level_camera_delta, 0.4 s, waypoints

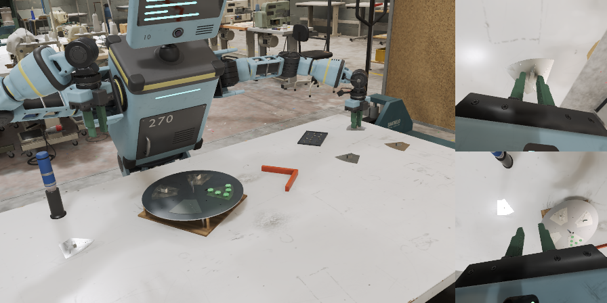R -373 357 1034, 1 100 0, 50 -1 87, 30. L 537 629 1706, 1 100 0, 84 -1 55, 23. Base. Camera 645, -2 39 92, 100 6 0

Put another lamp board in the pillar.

R500500500 L500500500500500500477
